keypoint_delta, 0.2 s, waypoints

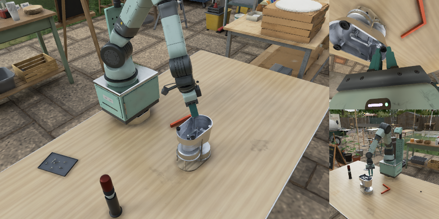R 88 639 789, 24 97 2, -11 0 99, 17. Camera 848, -3 62 79, 100 5 0

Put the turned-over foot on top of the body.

R500501500498500516502500484
